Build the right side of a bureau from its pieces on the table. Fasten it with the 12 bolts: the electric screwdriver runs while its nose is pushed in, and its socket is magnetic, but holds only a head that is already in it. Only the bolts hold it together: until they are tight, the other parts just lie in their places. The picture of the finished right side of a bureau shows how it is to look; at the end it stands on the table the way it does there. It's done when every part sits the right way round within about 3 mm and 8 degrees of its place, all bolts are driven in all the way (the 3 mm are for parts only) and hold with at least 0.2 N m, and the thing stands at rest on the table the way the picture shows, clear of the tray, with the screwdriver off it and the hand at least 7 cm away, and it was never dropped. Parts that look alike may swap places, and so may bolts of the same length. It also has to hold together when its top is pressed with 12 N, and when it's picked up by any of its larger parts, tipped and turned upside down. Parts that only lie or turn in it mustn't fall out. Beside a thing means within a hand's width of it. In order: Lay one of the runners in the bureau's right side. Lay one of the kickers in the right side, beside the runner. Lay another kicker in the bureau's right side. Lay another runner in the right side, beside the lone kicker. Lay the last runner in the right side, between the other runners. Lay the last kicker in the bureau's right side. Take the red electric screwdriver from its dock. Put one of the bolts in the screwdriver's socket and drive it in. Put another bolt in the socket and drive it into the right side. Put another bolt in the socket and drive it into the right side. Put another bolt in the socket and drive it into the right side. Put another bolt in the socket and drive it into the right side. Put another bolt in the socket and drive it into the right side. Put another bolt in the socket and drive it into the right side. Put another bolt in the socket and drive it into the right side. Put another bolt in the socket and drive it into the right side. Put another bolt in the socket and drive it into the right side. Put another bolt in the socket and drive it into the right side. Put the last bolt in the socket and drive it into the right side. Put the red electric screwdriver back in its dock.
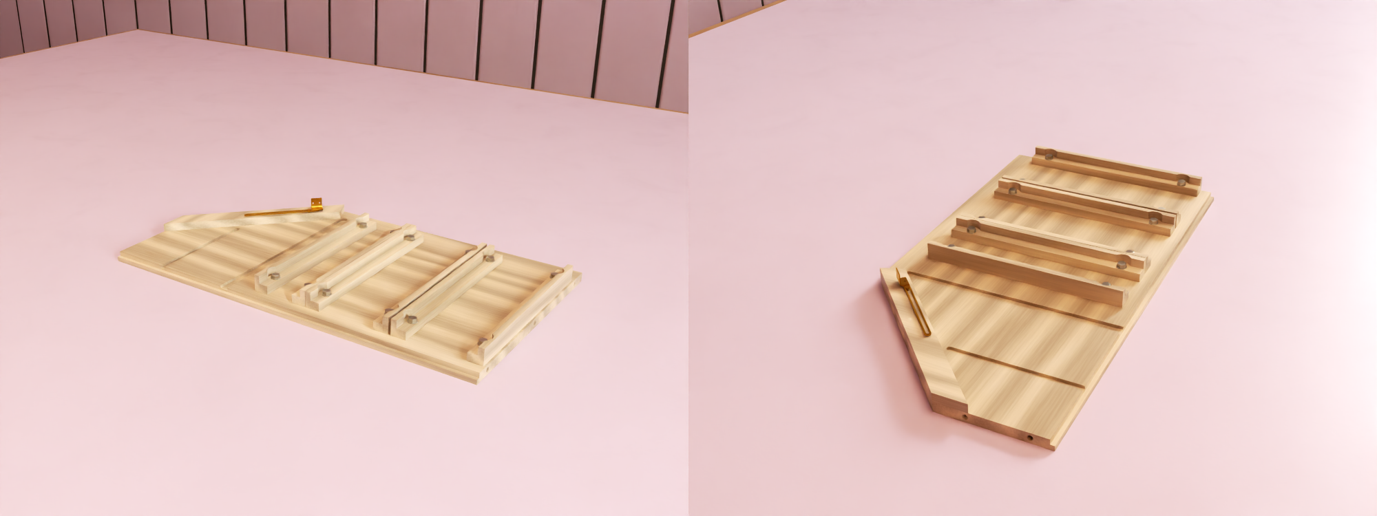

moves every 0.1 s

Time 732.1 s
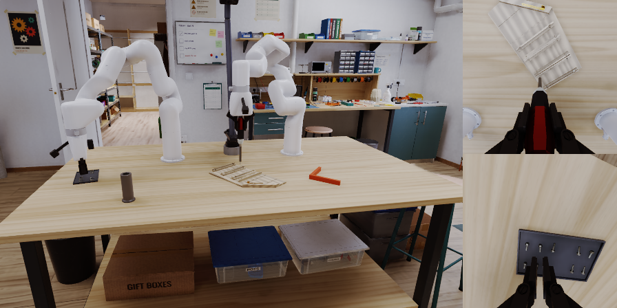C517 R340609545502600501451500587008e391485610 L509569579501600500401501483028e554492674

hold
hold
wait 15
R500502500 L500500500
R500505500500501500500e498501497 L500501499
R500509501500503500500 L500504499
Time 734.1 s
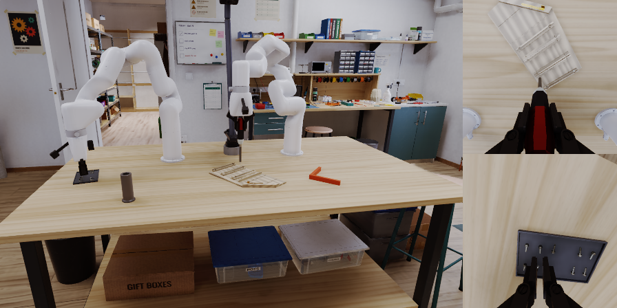C517 R340611545502600501452500588008e391486610 L509570578501600500401501483028e554492674

R500512501500503500500 L500505499
R500512501500502500500 L500505501
R500508499 L501504500
R500504499500501500503 L501503500
R499503500500501500503 L500502500
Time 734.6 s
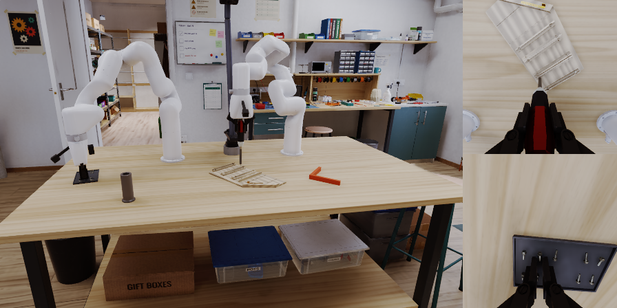C517 R340615546502600501455500589008e387488609 L509572578501600500401501483028e554492673

R500502500500500500503 L499501500
R500502500 L499501499
R500501500500500500497 L500500499
L501499500
R499500500 L501499501
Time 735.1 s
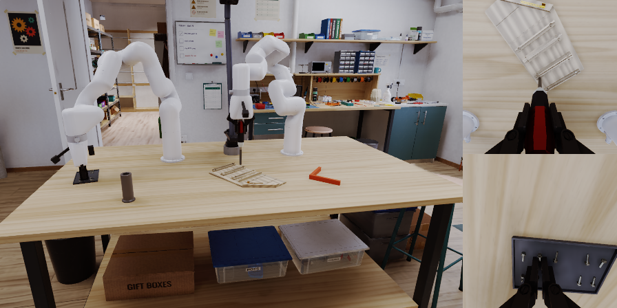C517 R340616546502600501455500589005e387488609 L509573578501600500401501483028e554491673

R497500499 L501500502
R497500498 L500500502
R498500499 L499499501
R500501500500500500495 L498498499
L499499498
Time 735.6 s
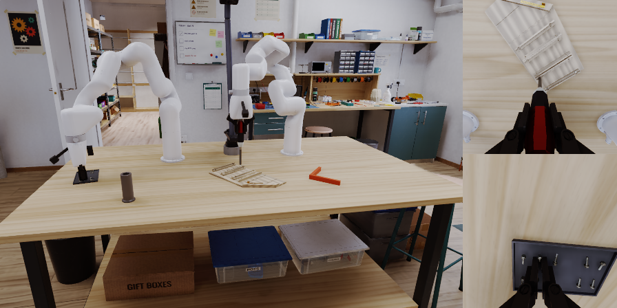C517 R338616545502600501455500589005e386488609 L509573578501600500401501483028e554492674

L501499498
R500498500 L502500501
R500500500 L502500502
R500501500 L500500502
hold
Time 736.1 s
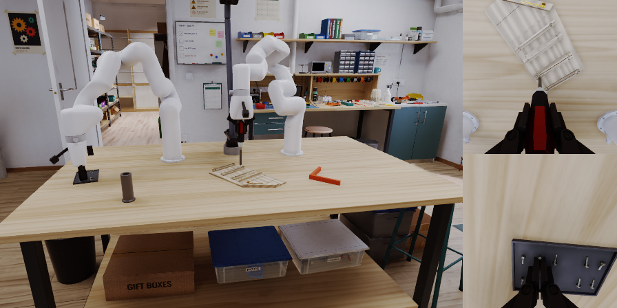C517 R339616545502600501455500589002e386488609 L509573579500600499401500483028e554492674

L500500500
hold
L500500499
hold
L500499500
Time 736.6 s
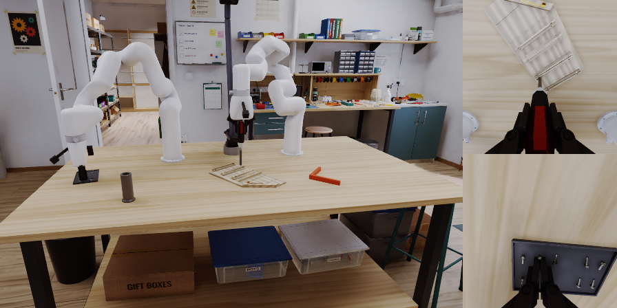C517 R339616545502600501455500589002e386488609 L509573578500600500401500483028e554491673

hold
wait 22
R500499500 L500500500
R500496500 L500502500
R501490499500499500500 L500504500
R503484499500498500500 L500505500
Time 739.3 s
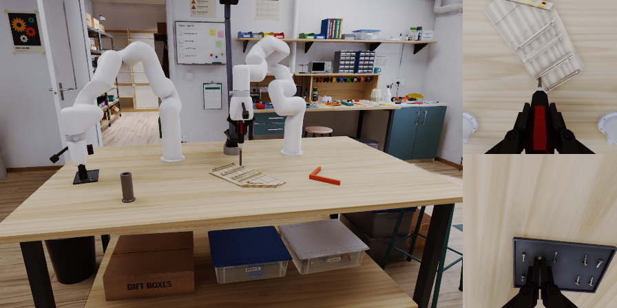C517 R339614545502600501455500589002e387488609 L509574578500600500401500483028e554491673

R512482499500494500500 L500505500
R524484498500488499500 L500506501
R537489496499481498500 L500507501
R544494495499476498500e534489496 L501506501
R551498495499472498500
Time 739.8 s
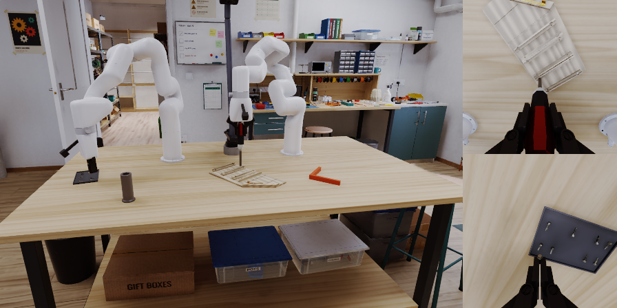C517 R353607544504600501433502574002e401482609 L509576578501600500401501483028e553491673

R553499494499471498500 L501505501
R553500497499472498500
R555500495499471498500 L501505501
R552501499499472497500e541500500 L501505501
R555500502498471495500
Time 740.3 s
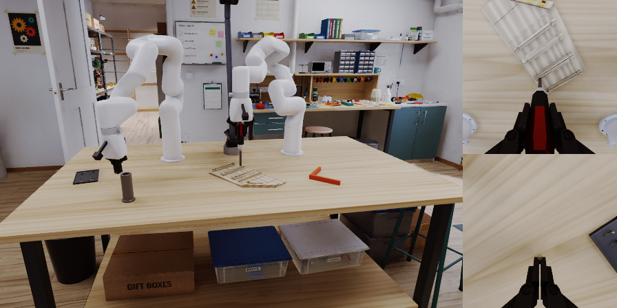C517 R382607541506600502405505530002e425480606 L509576578501600500401501483028e553491672

R553499506498472493500 L500505501500500500500
R555498507498471491500
R552498508498472491500e521503519 L501505501
R553498508497472491500
R553499508496473490500
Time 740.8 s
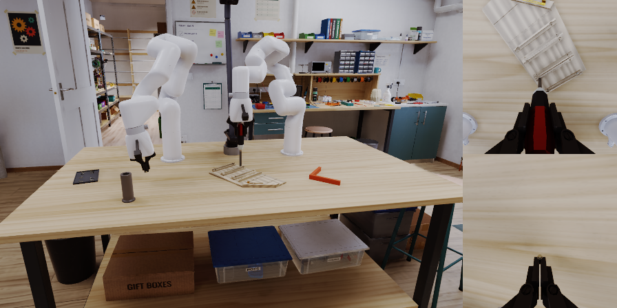C517 R410606545518598504404518478002e441481615 L509576578501600500401501483028e553491672

R555499508495472490500e508502522
R556498509494472490500
R556498508494473490500 Le497503503
R555499509493473489500 L501505502
R552500511492473488500
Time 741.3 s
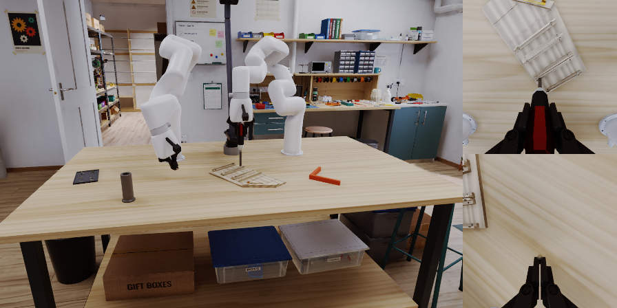C517 R439606550532595505431527433002e445483626 L509576578501600500401501483028e553492673

R552500514491473486500e490498511
R551499517491474485500 L501505501
R551498520490475484500
R552498522488475483500e489498506 L500505501
R552498522487476482500 L500505501
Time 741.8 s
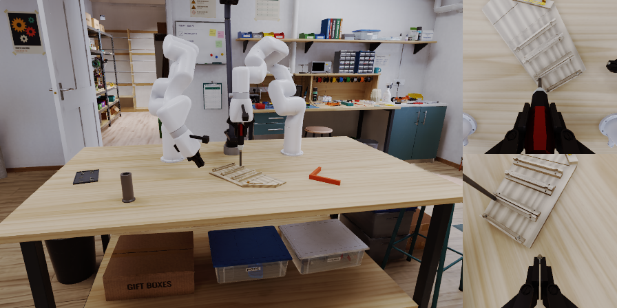C517 R467605559552585508478523405002e441483632 L509576578501600500401501483028e552492673

R551498521487477482500
R547500519487479484500e489495487
R539503516488484487500
R528509511491489490500 L501505501
R516515506495494494500
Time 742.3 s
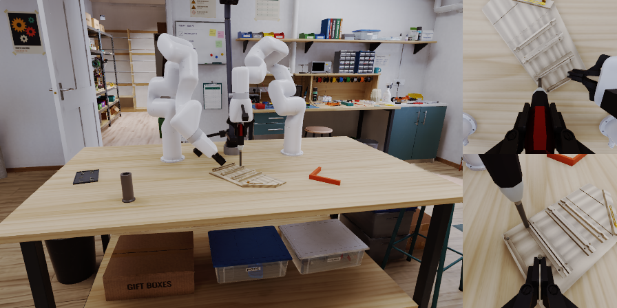C517 R488607568569572512514502401002e435480624 L509576578501600500401501483028e552492673

R506516502498498497500
R502513500
R500509499
R500507500 L501505501
R500504501
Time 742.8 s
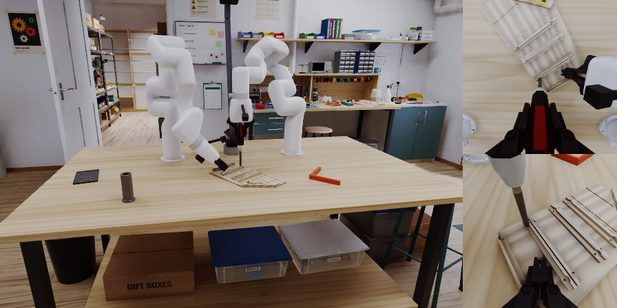C517 R490613569570570512516500401002e429480606 L509576578501600500401501483028e552492672

R499503500
L500505501
hold
hold
hold
